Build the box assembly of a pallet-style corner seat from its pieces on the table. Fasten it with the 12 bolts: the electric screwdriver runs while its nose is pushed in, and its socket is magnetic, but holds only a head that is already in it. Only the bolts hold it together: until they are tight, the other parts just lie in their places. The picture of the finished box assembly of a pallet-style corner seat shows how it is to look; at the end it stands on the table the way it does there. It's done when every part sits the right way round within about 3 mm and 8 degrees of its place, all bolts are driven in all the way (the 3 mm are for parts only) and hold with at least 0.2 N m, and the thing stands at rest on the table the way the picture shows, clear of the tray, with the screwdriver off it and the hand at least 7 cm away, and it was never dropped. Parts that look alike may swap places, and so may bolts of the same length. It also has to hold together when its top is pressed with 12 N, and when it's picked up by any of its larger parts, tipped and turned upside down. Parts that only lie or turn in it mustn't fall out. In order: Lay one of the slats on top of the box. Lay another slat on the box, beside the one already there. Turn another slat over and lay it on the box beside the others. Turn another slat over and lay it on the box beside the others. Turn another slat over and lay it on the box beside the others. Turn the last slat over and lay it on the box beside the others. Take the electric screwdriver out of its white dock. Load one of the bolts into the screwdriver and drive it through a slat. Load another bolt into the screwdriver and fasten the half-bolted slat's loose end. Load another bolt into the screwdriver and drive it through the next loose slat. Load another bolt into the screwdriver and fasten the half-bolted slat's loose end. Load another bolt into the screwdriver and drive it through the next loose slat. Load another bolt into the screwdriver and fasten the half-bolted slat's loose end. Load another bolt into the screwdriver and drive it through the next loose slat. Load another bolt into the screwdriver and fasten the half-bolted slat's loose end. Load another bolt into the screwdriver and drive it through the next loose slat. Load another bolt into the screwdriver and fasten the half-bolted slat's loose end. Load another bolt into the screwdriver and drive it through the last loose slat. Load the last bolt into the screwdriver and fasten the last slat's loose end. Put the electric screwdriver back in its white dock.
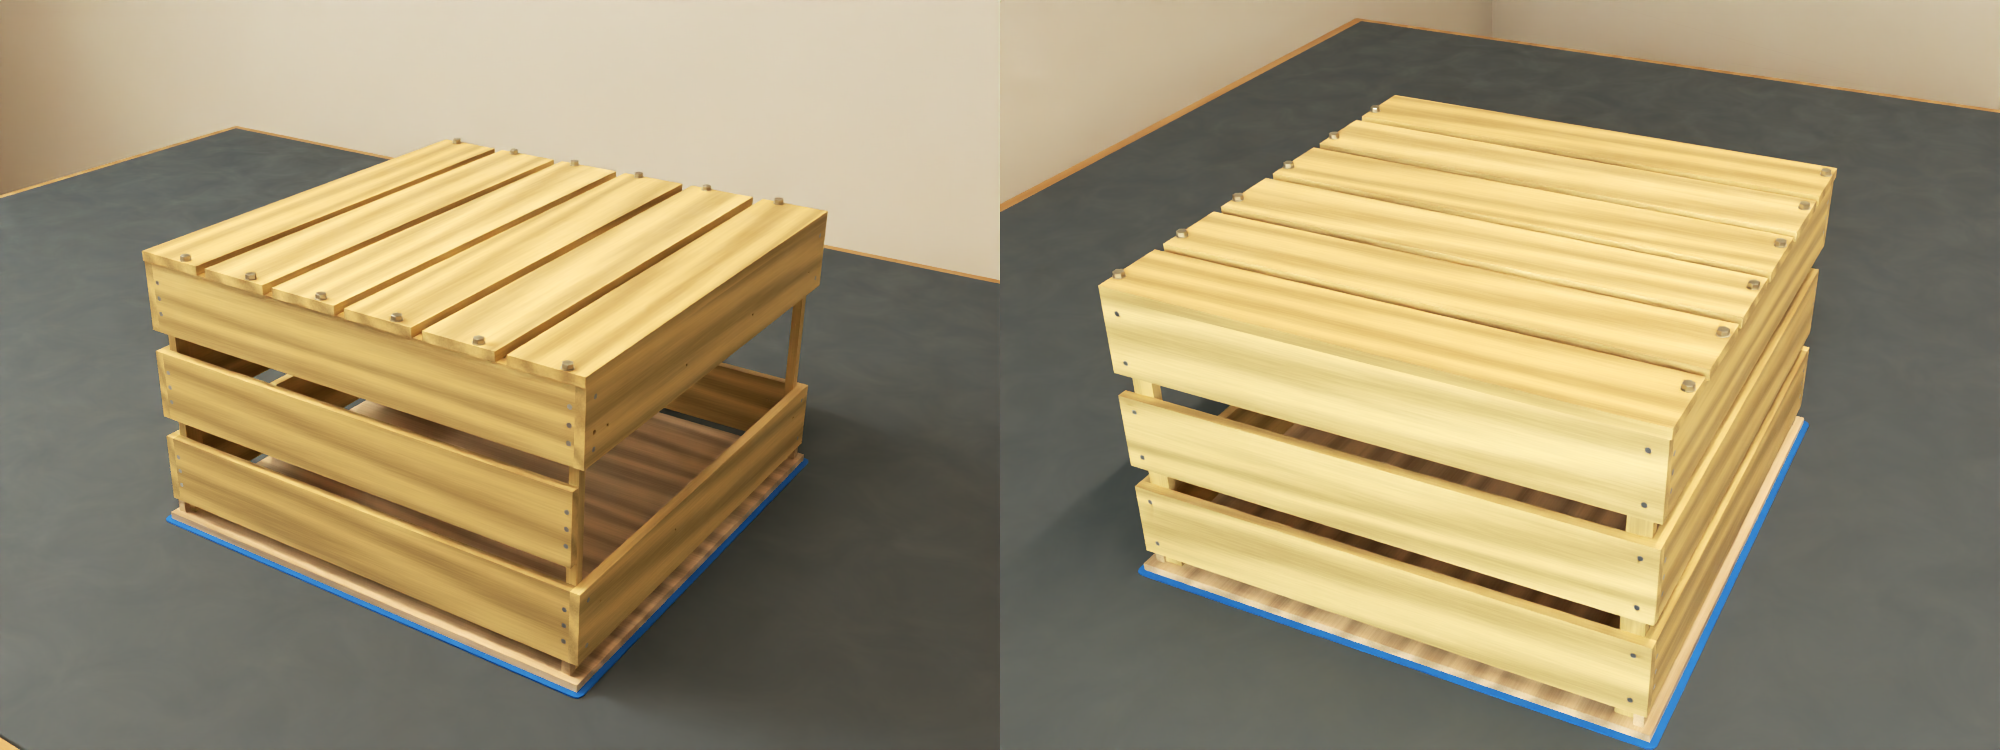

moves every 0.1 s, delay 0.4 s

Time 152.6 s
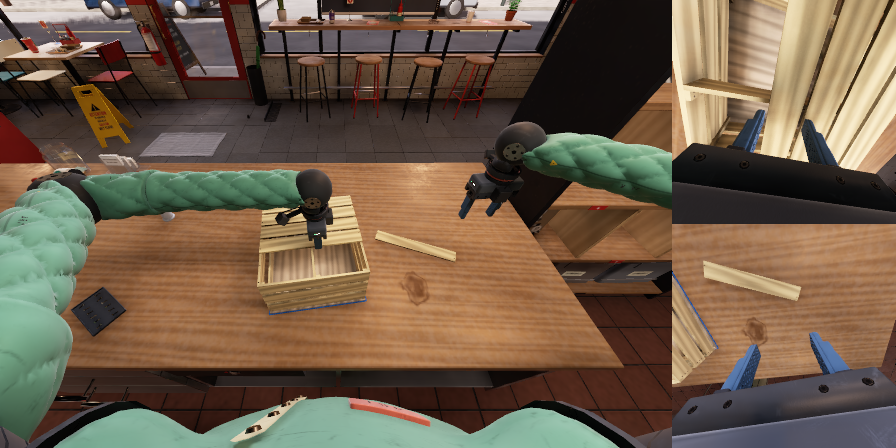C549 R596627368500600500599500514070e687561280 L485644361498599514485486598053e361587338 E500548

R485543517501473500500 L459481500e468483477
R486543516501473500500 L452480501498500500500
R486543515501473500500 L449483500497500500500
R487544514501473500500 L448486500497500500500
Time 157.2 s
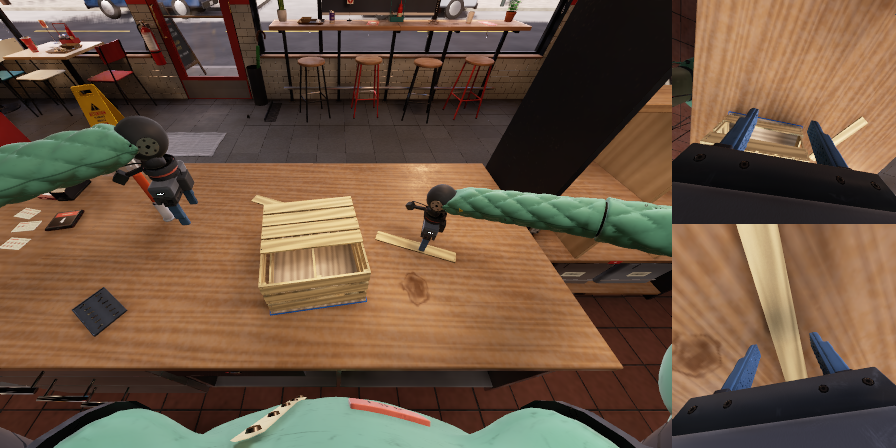C549 R581684389500600500535500594064e669583310 L400622364500600500485500599070e312563274 E500548

R500507499 L521495501499492491500
R501503499501500500460 L526494501499490489496
R501501499501500500460 L530493501498489487500
R501499499500500500460 L533493501497488486500
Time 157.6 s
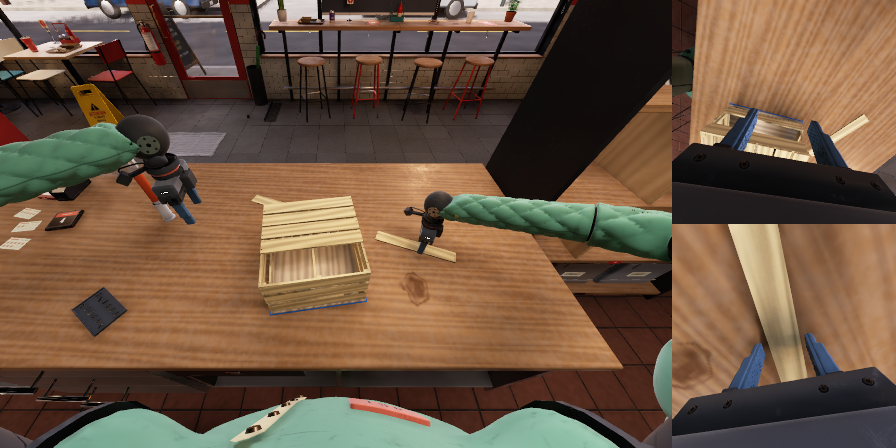C549 R581692389500600500535500594057e668587311 L404621364506600500480501598070e312563274 E500548

R500499499500500500460 L534492502496487486500
R500499499500500500490 L535491501496487485500e505504513
R500499499500500500490e496500506 L535491501495487484500
R500496499500500500490 L535491501494488484500
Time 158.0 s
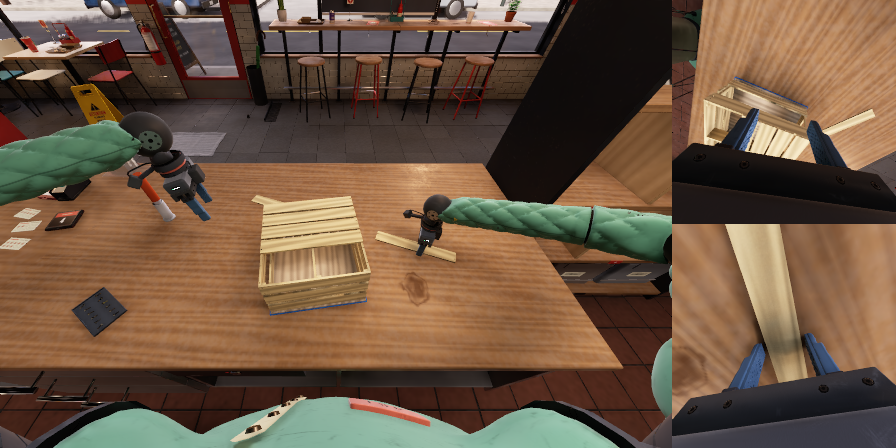C549 R581694389500600500534500594054e668588311 L414619365521598499467508594066e313564277 E500548

R499491499 L536491501494488485500
R497484499500498502500 L535493501493488485500
R493473500500494505500 L535490502493488484500
R488467498501490508500 L534490501492489485500
